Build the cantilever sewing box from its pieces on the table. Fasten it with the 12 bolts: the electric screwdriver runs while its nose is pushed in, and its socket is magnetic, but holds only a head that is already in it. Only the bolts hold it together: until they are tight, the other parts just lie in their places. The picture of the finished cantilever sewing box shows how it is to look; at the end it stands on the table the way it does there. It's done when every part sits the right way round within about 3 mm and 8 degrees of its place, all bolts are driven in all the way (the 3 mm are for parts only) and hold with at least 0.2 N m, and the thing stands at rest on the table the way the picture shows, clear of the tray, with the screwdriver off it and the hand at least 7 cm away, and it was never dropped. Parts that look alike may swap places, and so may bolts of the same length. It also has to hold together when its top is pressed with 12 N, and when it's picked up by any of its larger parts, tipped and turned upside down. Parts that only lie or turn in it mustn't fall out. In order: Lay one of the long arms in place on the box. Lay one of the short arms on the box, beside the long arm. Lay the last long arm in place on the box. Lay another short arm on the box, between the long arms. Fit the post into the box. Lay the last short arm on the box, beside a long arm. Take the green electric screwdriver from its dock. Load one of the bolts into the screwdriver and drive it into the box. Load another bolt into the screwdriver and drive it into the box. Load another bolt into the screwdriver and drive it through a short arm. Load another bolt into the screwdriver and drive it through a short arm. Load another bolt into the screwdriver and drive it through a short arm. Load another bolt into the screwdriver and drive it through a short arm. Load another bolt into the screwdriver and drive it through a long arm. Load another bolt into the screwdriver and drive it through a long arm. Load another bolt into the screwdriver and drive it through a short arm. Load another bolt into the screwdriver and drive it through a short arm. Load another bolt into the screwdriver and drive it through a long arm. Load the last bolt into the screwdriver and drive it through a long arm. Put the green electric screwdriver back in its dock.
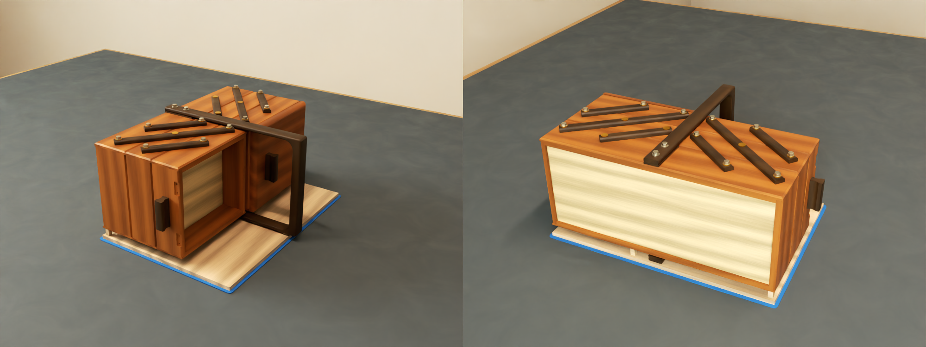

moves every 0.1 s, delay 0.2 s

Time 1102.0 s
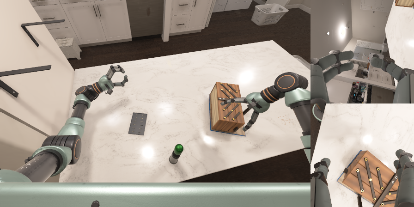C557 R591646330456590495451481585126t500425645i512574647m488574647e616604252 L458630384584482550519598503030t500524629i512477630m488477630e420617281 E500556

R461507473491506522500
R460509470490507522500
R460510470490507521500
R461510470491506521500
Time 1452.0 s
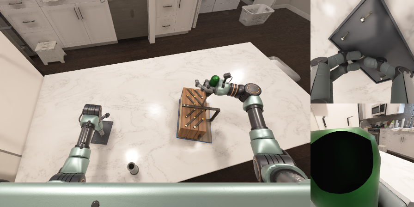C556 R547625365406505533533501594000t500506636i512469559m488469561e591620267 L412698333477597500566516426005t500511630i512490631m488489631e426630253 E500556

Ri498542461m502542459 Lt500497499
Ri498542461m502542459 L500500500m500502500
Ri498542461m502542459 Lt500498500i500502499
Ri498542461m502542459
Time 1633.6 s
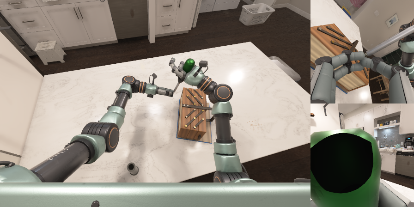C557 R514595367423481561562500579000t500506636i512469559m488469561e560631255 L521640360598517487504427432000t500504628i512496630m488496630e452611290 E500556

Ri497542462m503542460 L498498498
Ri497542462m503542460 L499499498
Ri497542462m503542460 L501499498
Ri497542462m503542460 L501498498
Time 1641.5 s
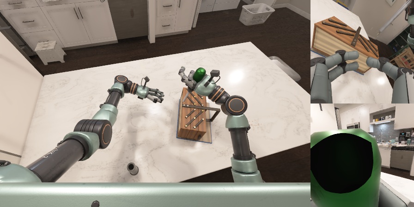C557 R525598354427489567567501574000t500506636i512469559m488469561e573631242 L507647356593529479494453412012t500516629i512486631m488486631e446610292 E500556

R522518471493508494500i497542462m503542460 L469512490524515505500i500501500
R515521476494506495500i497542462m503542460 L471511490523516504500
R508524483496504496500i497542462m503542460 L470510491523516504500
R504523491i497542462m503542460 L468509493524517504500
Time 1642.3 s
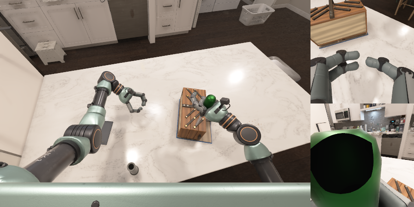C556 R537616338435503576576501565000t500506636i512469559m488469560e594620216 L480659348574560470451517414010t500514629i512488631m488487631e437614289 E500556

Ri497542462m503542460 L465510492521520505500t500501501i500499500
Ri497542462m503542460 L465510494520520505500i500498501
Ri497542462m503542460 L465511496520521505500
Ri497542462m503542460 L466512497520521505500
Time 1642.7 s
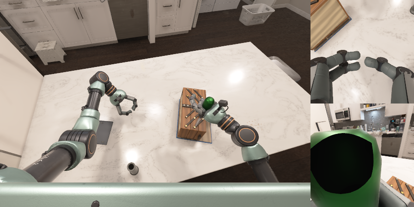C556 R537619338435503576576501565000t500506636i512469559m488469560e592621216 L464665345561574471428536441007t500513629i512488630m488489630e433616285 E500556

Ri497542462m503542460 L467512497519521506500t500499500i500501500
Ri497542462m503542460 L468511496518521506500
Ri497542462m503542460 L467509496518522506500
Ri497542462m503542460 L468509495518522507500
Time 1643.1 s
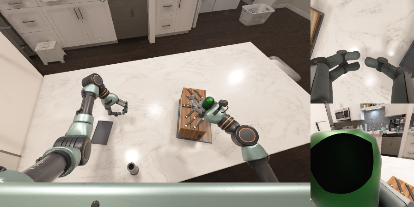C556 R537619338435503576576501565000t500506636i512469559m488469560e592621216 L448671344546586478412541478007t500513629i512488630m488489631e428619281 E500556

Ri497542462m503542460 L468510496518522507500
Ri497542462m503542460 L468509496517522507500
Ri497542462m503542460 L468509497516522509500
Ri497542462m503542460 L470510498515523510500
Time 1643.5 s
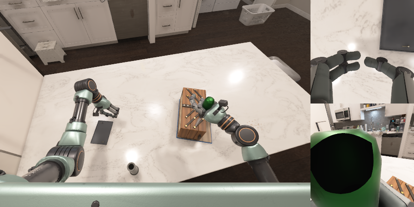C556 R537619338435503576576501565000t500506636i512469559m488469560e592621216 L435676343533594488407534514006t500512629i512489630m488489631e423623273 E500556

Ri497542462m503542460 L473511499514523509500
Ri497542462m503542460 L475513499512522509500
Ri497542462m503542460 L479517498510518509500
Ri497542462m503542460 L485522497508514507500
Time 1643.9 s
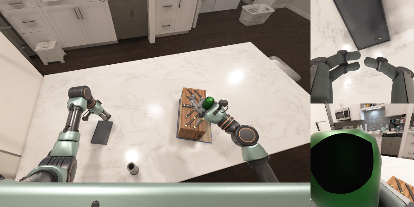C556 R537619338435503576576501565000t500506636i512469559m488469560e592621216 L421681344518598502415514551006t500512629i512489630m488489631e418625265 E500556

Ri497542462m503542460 L491524497505509504500
Ri497542462m503542460 L496521497502504502500
Ri497542462m503542460 L500514498
Ri497542462m503542460 L501507499
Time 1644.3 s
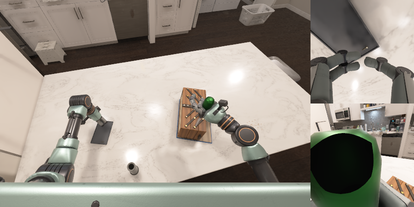C556 R537619338435503576576501565000t500506636i512469559m488469560e592621216 L413691344509599510429499570006t500512629i512489630m488489631e417627260 E500556

Ri497542462m503542460
Ri497542462m503542460
Ri497542462m503542460
Ri497542462m503542460
Ri497542462m503542460
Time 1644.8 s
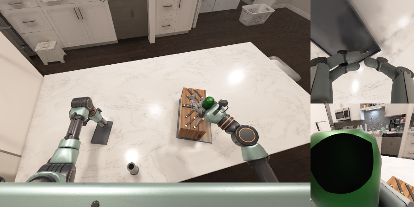C556 R537619338435503576576501565000t500506636i512469559m488469560e592621216 L414694344509599510429499570006t500512629i512489630m488489631e417627260 E500556

Ri497542462m503542460
Ri497542462m503542460
Ri497542462m503542460
Ri497542462m503542460
Ri497542462m503542460
Ri497542462m503542460
Ri497542462m503542460
Ri497542462m503542460
Ri497542462m503542460
Ri497542462m503542460
Ri497542462m503542460
Ri497542462m503542460
Ri497542462m503542460
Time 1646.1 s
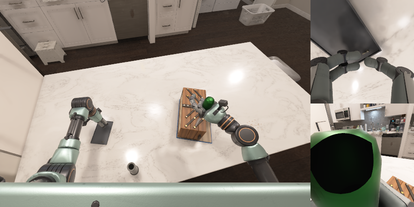C556 R537619338435503576576501565000t500506636i512469559m488469560e592621216 L414694344509599510429499570006t500512629i512489630m488489631e418627260 E500556

Ri497542462m503542460
Ri497542462m503542460
R500500499i497542462m503542460
R500501499i497542462m503542460
R500502498i497542462m503542460
R500502498i497542462m503542460
R500502498i497542462m503542460
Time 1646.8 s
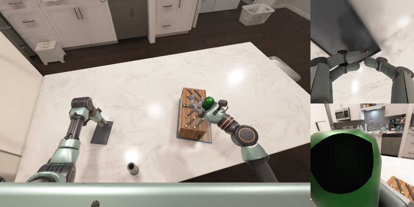C556 R537619339435503576576501565000t500506636i512469559m488469560e591622216 L414694344509599510429499570006t500512629i512489630m488489631e418627260 E500556

R500501499i497542462m503542460
Ri497542462m503542460
R500500499i497542462m503542460
R499501499i497542462m503542460
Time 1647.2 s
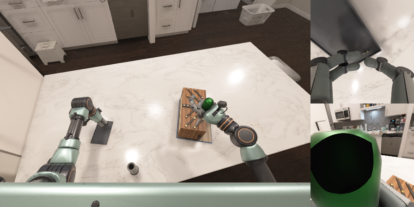C556 R537620338435503576576501565000t500506636i512469559m488469560e591622216 L414694344509599510429499570006t500512629i512489630m488489631e418627260 E500556

R499501500i497542462m503542460
Ri497542462m503542460
R500500498i497542462m503542460
Ri497542462m503542460
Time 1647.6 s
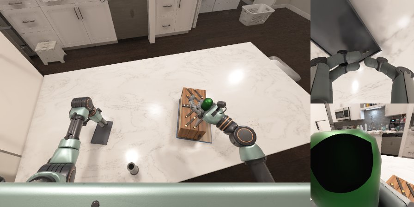C556 R537621339435503576576501565000t500506636i512469559m488469560e590623216 L414694344509599510429499570006t500512629i512489630m488489631e417627260 E500556

R501500498i497542462m503542460
R501500498i497542462m503542460
R501501499i497542462m503542460
R501501500i497542462m503542460
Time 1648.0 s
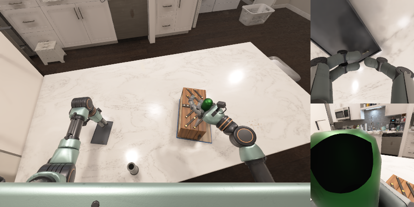C556 R537622338435503576576501565000t500506636i512469559m488469560e590622216 L414694344509599510429499570006t500512629i512489630m488489631e418627260 E500556

R500500500i497542462m503542460
Ri497542462m503542460
R500500499500500500500i497542462m503542460
R500500498i497542462m503542460 L500499499
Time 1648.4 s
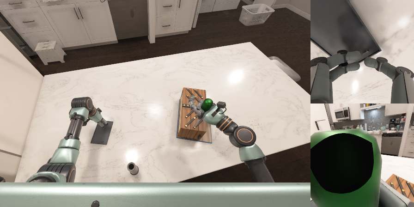C556 R537622339435503576576501565000t500506636i512469559m488469560e590623216 L414694344509599510429499570006t500512629i512489630m488489631e418627260 E500556

Ri497542462m503542460
Ri497542462m503542460
R500499499i497542462m503542460
Ri497542462m503542460
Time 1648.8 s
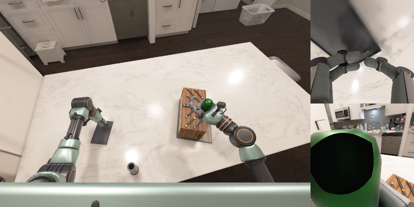C556 R537622339435503576576501565000t500506636i512469559m488469560e590623216 L414694344509599510429499570006t500512629i512489630m488489631e418627260 E500556

Ri497542462m503542460
Ri497542462m503542460
Ri497542462m503542460
Ri497542462m503542460
Ri497542462m503542460
R500500499i497542462m503542460
R500502499i497542462m503542460
R500504499i497542462m503542460
Ri497542462m503542460
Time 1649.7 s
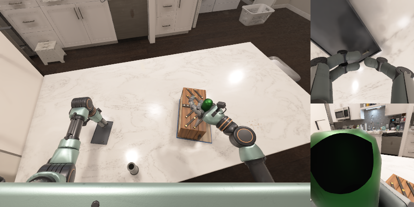C556 R537622339435503576576501565000t500506636i512469559m488469560e590623216 L414694344509599510429499570006t500512629i512489630m488489631e418627260 E500556

R500503499i497542462m503542460
R500503499i497542462m503542460
Ri497542462m503542460
Ri497542462m503542460
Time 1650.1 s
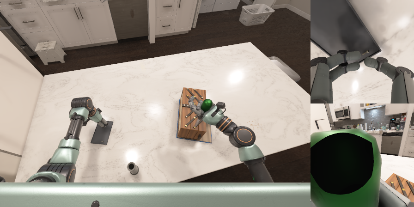C556 R537623339435504576576501565000t500506636i512469559m488469560e589623216 L414694344509599510429499570006t500512629i512489630m488489631e418627260 E500556

Ri497542462m503542460
Ri497542462m503542460
Ri497542462m503542460
R500503499i497542462m503542460
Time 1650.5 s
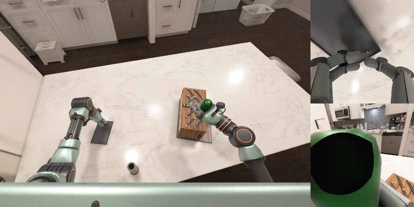C556 R537623339435504576576501565000t500506636i512469559m488469560e589623216 L414694344509599510429499570006t500512629i512489630m488489631e418627260 E500556

R500504499i497542462m503542460
Ri497542462m503542460
R501503499i497542462m503542460
R501504499i497542462m503542460
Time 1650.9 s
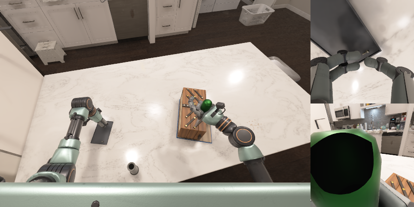C556 R537624339435504576576501565000t500506636i512469559m488469560e589623216 L414694344509599510429499570006t500512629i512489630m488489631e418627260 E500556

Ri497542462m503542460
Ri497542462m503542460
Ri497542462m503542460
Ri497542462m503542460
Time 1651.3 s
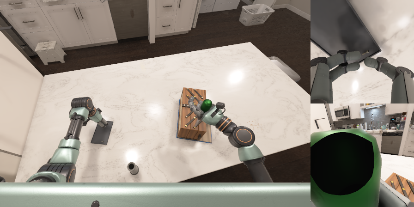C556 R537624339435504576576501565000t500506636i512469559m488469560e589623216 L414694344509599510429499570006t500512629i512489630m488489631e418627260 E500556

R501504499i497542462m503542460
Ri497542462m503542460
Ri497542462m503542460
Ri497542462m503542460
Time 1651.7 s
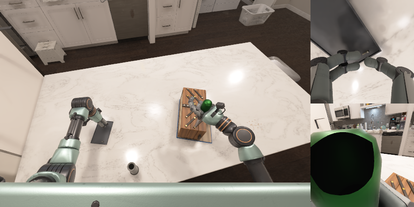C556 R537624339435504576576501565000t500506636i512469559m488469560e589623216 L414694344509599510429499570006t500512629i512489630m488489631e418627260 E500556

Ri497542462m503542460 L500500500
R500504499i497542462m503542460 L499501500500499500500
Ri497542462m503542460 L499501500500498500500
Ri497542462m503542460 L500501501500498501500
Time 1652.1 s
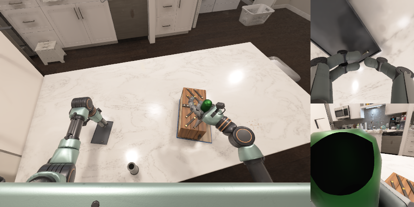C556 R537624339435504576576501565000t500506636i512469559m488469560e589623216 L414694344509599510429499570006t500512629i512489630m488489631e418627260 E500556

Ri497542462m503542460 L501502501501498501500
Ri497542462m503542460 L501503500
R501504498i497542462m503542460 L501504499500500500500
Ri497542462m503542460 L501503499
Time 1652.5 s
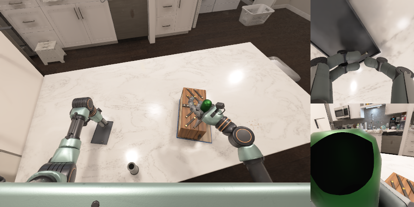C556 R537624339435504576576501565000t500506636i512469559m488469560e589623216 L413695344508599510427499568006t500512629i512489630m488489631e418627261 E500556

Ri497542462m503542460 L500502499
Ri497542462m503542460
Ri497542462m503542460 L500501500
Ri497542462m503542460 L500501500
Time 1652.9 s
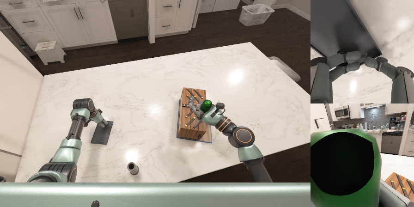C556 R537624339435504576576501565000t500506636i512469559m488469560e589623216 L413697344508599511427498568006t500512629i512489630m488489631e419627261 E500556

R500504499i497542462m503542460 L500501500
Ri497542462m503542460 L500502500
Ri497542462m503542460
Ri497542462m503542460 L501499499t500501501
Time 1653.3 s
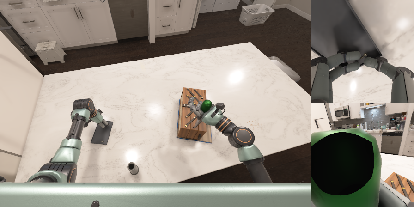C556 R537625339435504576576501565000t500506636i512469559m488469560e588623216 L413698344508599511427498568006t500512629i512489630m488489631e419627261 E500556

Ri497542462m503542460
Ri497542462m503542460 Lt500501501
Ri497542462m503542460
Ri497542462m503542460 Lt500502501
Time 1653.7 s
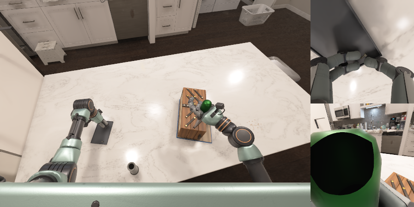C556 R537625339435504576576501565000t500506636i512469559m488469560e588623216 L413698344508599511427498568006t500512629i512489630m488489631e419627261 E500556

Ri497542462m503542460
R501504499i497542462m503542460
Ri497542462m503542460 Lt500501501
Ri497542462m503542460
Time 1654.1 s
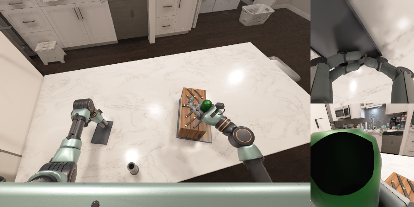C556 R537625339434504575576501566000t500506636i512469559m488469560e588623216 L413698344508599511427498568007t500512629i512489630m488489631e419627261 E500556

Ri497542462m503542460
Ri497542462m503542460
Ri497542462m504542460 L500500499
Ri497542462m504542460 L500500498t500501502
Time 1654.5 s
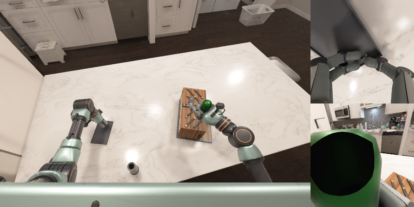C556 R537625339435504576576501565000t500506636i512469559m488469560e589623216 L413698344508599511427498568007t500512629i512489630m488489631e419627261 E500556

Ri497542462m504542460 L500499496
Ri497542462m504542460 L500499496
Ri497542462m504542460 L500500496
Ri497542462m504542460 L500499496t500499499
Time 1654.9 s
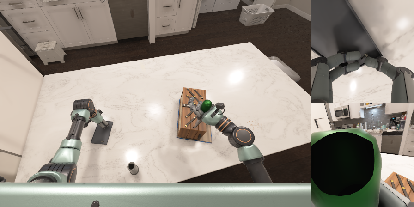C556 R537625339435504576576501565000t500506636i512469559m488469560e589623216 L413698344508599511427498568007t500513630i512489630m488489631e418627260 E500556

Ri497542462m504542460 L500499495
Ri497542462m504542460 L501500496
Ri497542462m504542460 L501500496
Ri497542462m504542460 L501499497
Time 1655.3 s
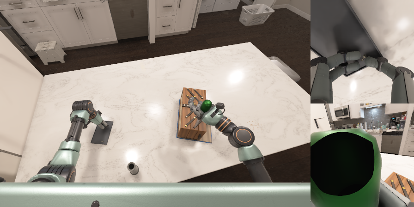C556 R537625339435505576576501565000t500506636i512469559m488469560e589623216 L413698342508599511427498568007t500513630i512489630m488489631e418627259 E500556

Ri497542462m504542460
Ri497542462m504542460 L500498500
Ri497542462m504542460 L500496500
Ri497542462m504542460 L500494500
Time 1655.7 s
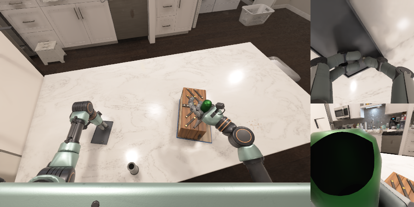C556 R537625339435504576576501565000t500506636i512469559m488469560e589623216 L413698341508599511427498568007t500513630i512489630m488489631e418628258 E500556

Ri497542462m504542460 L501493499
Ri497542462m504542460 L501492499
Ri497542462m504542460 L501493499
Ri497542462m504542460 L500495500
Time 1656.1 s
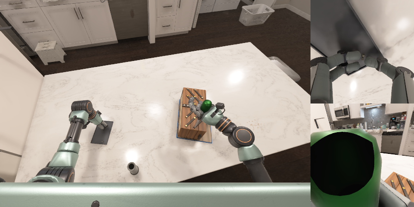C556 R537625339435505576576501565000t500506636i512469559m488469560e589623216 L413696341508599511427498568007t500513630i512489630m488489631e417628257 E500556

Ri497542462m504542460 L500497500
Ri497542462m504542460
Ri497542462m504542460
Ri497542462m504542460
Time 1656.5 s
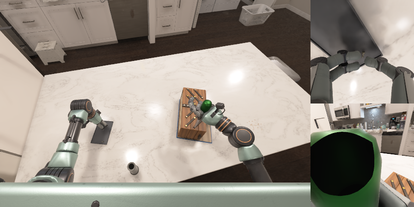C556 R537625339435504576576501565000t500506636i512469559m488469560e589623216 L413694341508599511427498568007t500513630i512489630m488489631e417627257 E500556

Ri497542462m504542460
Ri497542462m504542460
Ri497542462m504542460
Ri497542462m504542460
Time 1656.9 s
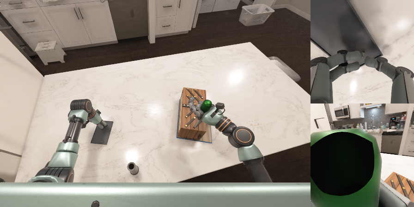C556 R537625339435505576576501565000t500506636i512469559m488469560e589623216 L413694341508599511427498568007t500513630i512489630m488489631e417627257 E500556

Ri497542462m504542460
Ri497542462m504542460
Ri497542462m504542460
Ri497542462m504542460
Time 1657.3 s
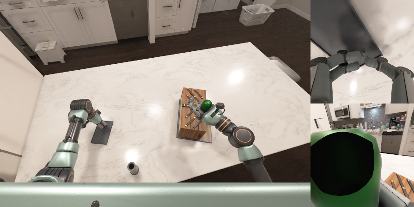C556 R537625339435505576576501565000t500506636i512469559m488469560e589623216 L413694341508599511427498568007t500513630i512489630m488489631e417627257 E500556

Ri497542462m504542460
Ri497542462m504542460
Ri497542462m504542460
Ri497542462m504542460
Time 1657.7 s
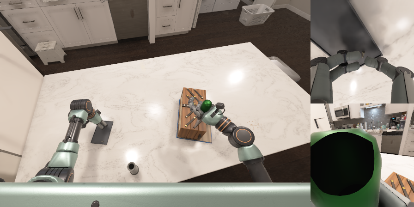C556 R537625339435505576576501565000t500506636i512469559m488469560e589623216 L413694341508599511427498568007t500513630i512489630m488489631e417627257 E500556

Ri497542462m504542460
Ri497542462m504542460
Ri497542462m504542460
Ri497542462m504542460
